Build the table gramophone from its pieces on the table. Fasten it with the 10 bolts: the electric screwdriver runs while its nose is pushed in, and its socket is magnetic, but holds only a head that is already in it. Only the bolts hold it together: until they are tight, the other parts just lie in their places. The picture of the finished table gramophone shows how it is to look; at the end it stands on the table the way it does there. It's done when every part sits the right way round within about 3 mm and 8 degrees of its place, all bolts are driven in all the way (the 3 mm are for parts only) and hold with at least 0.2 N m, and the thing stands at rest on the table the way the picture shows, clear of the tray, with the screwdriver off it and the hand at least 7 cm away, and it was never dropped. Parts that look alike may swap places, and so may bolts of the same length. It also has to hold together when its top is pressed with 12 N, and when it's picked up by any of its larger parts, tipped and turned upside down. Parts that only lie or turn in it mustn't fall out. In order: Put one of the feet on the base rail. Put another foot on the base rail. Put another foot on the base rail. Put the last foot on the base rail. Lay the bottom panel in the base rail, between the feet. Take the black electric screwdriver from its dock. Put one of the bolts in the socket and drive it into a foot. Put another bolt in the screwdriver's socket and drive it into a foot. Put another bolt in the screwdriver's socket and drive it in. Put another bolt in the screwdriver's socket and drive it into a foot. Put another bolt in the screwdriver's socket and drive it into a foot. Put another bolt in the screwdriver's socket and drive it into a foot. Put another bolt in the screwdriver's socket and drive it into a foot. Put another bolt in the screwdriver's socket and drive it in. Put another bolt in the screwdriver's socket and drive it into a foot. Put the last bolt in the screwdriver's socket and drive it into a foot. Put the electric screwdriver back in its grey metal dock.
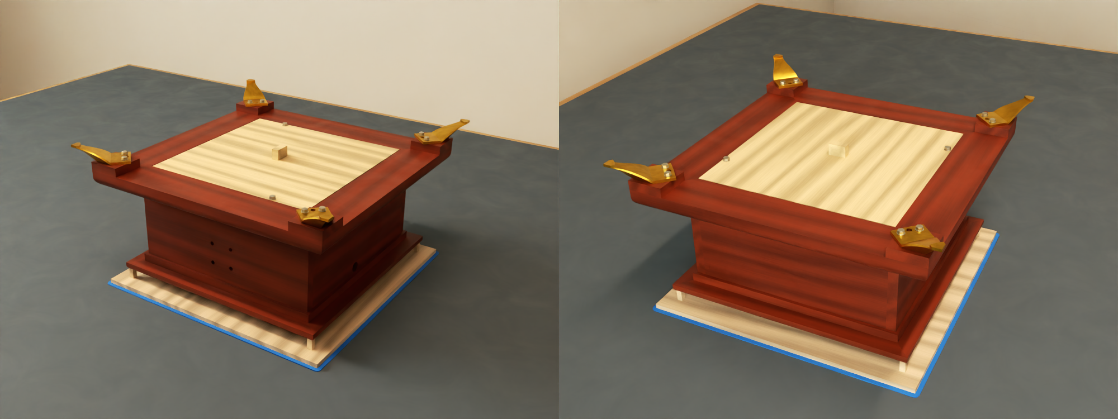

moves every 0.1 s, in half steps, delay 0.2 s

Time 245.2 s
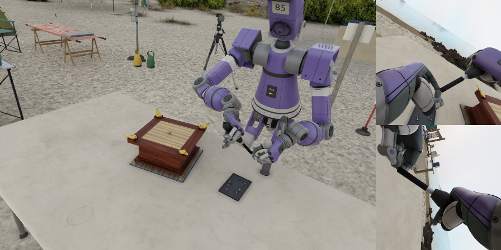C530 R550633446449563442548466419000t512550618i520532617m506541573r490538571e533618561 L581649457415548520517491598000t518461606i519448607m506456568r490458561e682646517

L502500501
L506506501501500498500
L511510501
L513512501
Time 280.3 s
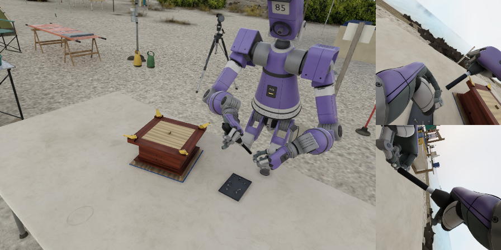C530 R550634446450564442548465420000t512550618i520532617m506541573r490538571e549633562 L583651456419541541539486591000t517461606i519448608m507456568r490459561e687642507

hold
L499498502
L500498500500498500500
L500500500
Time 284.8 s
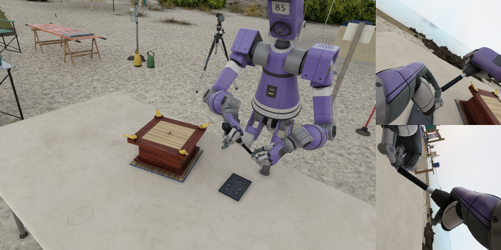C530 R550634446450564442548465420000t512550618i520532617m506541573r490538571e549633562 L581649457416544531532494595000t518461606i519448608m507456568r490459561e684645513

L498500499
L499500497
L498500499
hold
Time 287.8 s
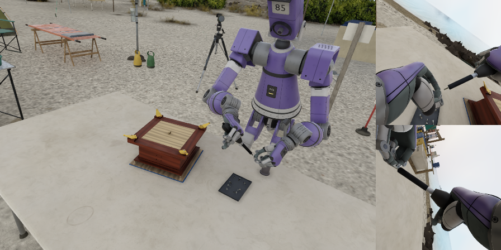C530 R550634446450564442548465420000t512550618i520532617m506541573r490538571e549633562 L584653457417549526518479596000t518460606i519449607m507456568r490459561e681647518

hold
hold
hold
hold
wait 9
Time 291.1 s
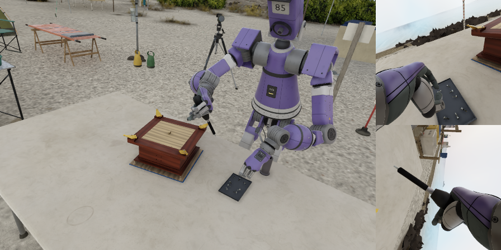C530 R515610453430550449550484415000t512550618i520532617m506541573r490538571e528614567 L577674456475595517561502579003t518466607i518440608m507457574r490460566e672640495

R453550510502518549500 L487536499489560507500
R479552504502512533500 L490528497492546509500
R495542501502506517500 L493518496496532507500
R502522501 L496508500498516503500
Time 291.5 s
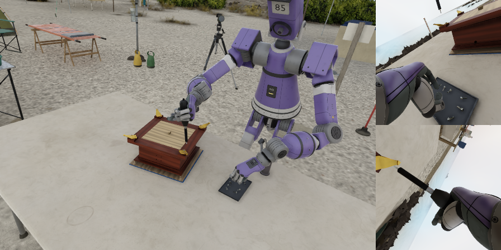C530 R494615457409516462540505408000t512550618i520532617m506541573r490538571e530619570 L573684456484598514593510536003t518466607i518440608m507457574r490460566e671634486

R503510502500500500500
hold
L502498501502500501500
hold
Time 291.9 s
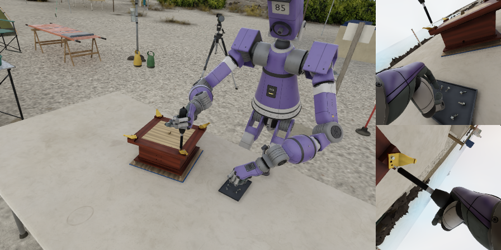C530 R494620458407509464537508407000t512550618i520532617m506541573r490538571e533623570 L572687455483598514597513522003t518466607i518440608m507457574r490460566e669632484

L500500500
hold
hold
hold
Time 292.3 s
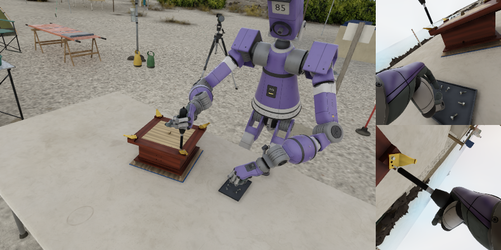C530 R494620458407509464537508407000t512550618i520532617m506541573r490538571e533623570 L572687456483598514597514522003t518466607i518440608m507457574r490460566e670632484

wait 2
R500500500
R498502499
R497504498
R498506499
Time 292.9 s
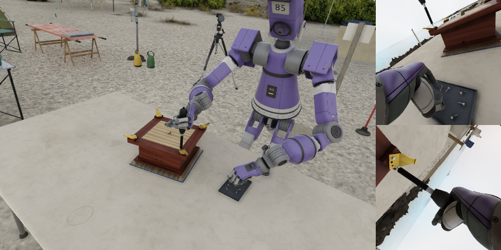C530 R494620458407509464537508407000t512550618i520532617m506541573r490538571e533623570 L572687456483598514597514522003t518466607i518440608m507457574r490460566e669632484

R500506500
hold
R500506500
R498504499
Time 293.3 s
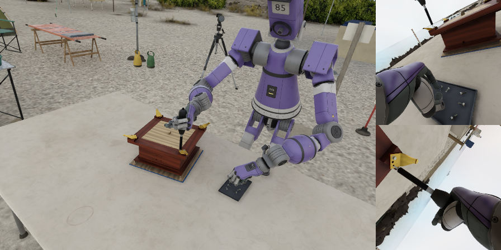C530 R493621457407509464537508407000t512550618i520532617m506541573r490538571e533623570 L572686456483598514597514522003t518466607i518440608m507457574r490460566e669632484

hold
hold
R502502501
R503502502
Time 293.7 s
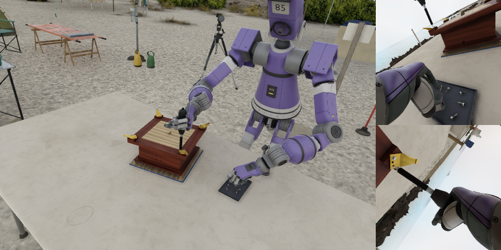C530 R493621457407509464537508407000t512550618i520532617m506541573r490538571e533623570 L572687456483598514597514522003t518466607i518440608m507457574r490460566e669632484

R502502504
R498500503
hold
R496500500
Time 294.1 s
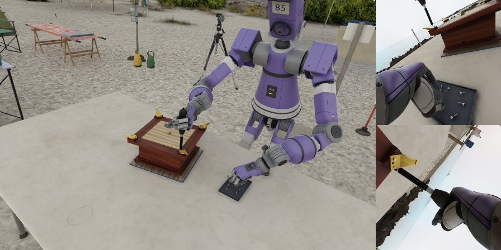C530 R493621458407509464537508407000t512550618i520532617m506541573r490538571e533623570 L572687456483598514597514522003t518466607i518440608m507457574r490460566e669632484

R498498496
R500498496
R500500496
R502500497
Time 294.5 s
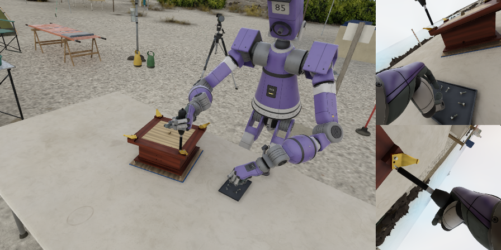C530 R493622457407509464537508407000t512550618i520532617m506541573r490538571e533623570 L572687456483598514597514522003t518466607i518440608m507457574r490460566e669632484

R504500500i502491495
R505502503
R501504505i502490493
R499502506i503487491m501500497
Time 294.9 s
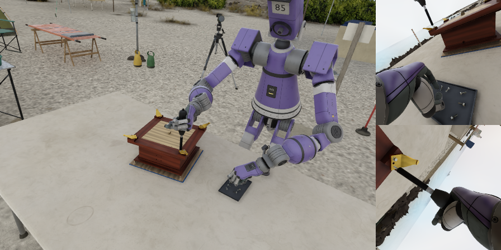C530 R493622457407509464537508407000t512550618i520533618m506541573r490538571e534623570 L572687456483598514597514522003t518466607i518440608m507457574r490460566e669632484

R497502505
R496502500i502490494
R497502498
R499502497i502489492
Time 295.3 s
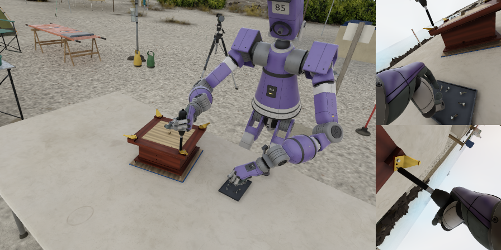C530 R493623458407509464537508407000t512550618i520532617m507541573r490538571e534624571 L572687456483598514597514522003t518466607i518440608m507457574r490460566e669632484

R501502498i503487491
R503502499
Ri502491494
hold
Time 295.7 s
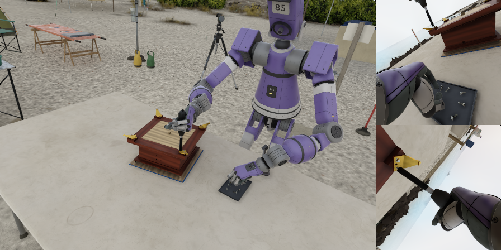C530 R493623458407509464537508407000t512550618i520532617m507541573r490538571e534624570 L572687456483598514597514522003t518466607i518440608m507457574r490460566e669632484

hold
R500502500
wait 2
R500506500
R500510500
R500510500
R500510500
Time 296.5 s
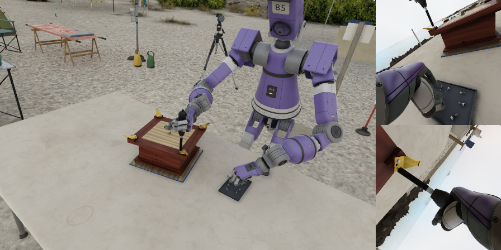C530 R493623458407509464537508407000t512550618i520532617m507541573r490538571e534624570 L572687456483598514597514522003t518466607i518440608m507457574r490460566e669632484

R500512500
hold
R500510500
hold
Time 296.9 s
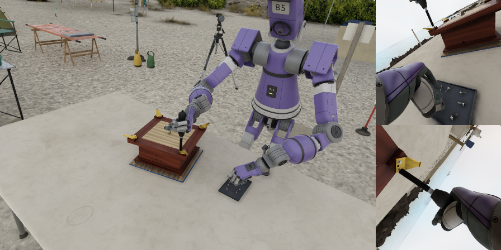C530 R493624458407510464537508407000t512550618i520532617m507541573r490538571e534624570 L572687456483598514597514522003t518466607i518440608m507457574r490460566e669632484

hold
hold
hold
hold
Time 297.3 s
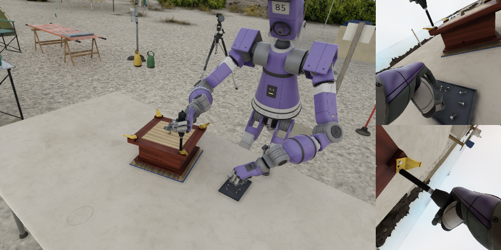C530 R493624458407510464537508407000t512550618i520532617m507541573r490538571e534624570 L572687456483598514597514522003t518466607i518440608m507457574r490460566e669632484

hold
hold
hold
hold
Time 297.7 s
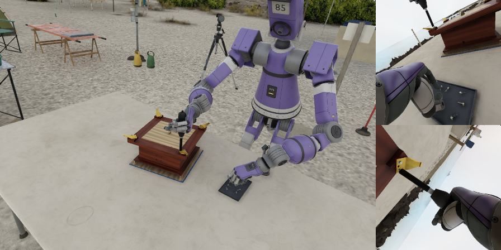C530 R493624458407510464537508407000t512550618i520532617m507541573r490538571e534624570 L572687456483598514597514522003t518466607i518440608m507457574r490460566e669632484

hold
hold
hold
R501510498
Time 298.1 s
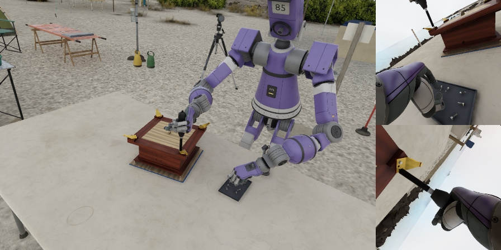C530 R493625458407510464537508407000t512550618i520532617m507541573r490538571e534624570 L572687456483598514597514522003t518466607i518440608m507457574r490460566e669632484

hold
R502508501
hold
hold
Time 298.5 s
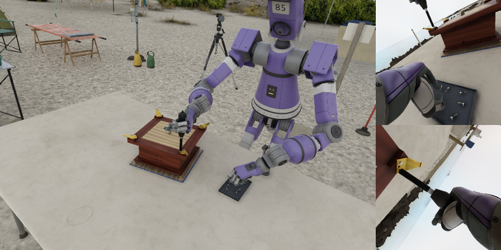C530 R493625457407510464537508407000t512550618i520532617m507541573r490538571e534624570 L572686456483598514597514522003t518466607i518440608m507457574r490460566e669632484

R500510500
hold
hold
hold
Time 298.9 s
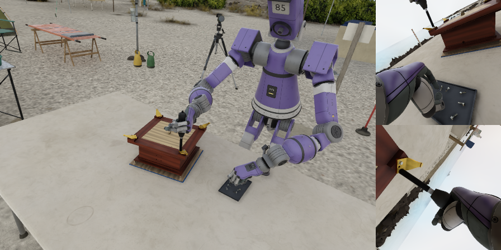C530 R493625458407510464537508407000t512550618i520532617m507541573r490538571e534624570 L572687456483598514597514522003t518466607i518440608m507457574r490460566e669632484

hold
hold
hold
hold
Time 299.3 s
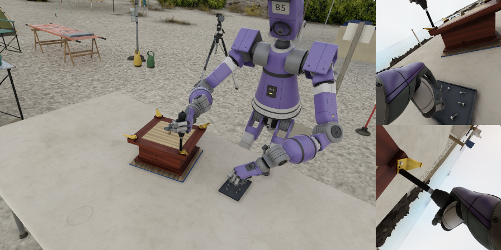C530 R493625458407510464537508407000t512550618i520532617m507541573r490538571e534624570 L572687456483598514597514522003t518466607i518440608m507457574r490460566e669632484

hold
R501510498
hold
hold
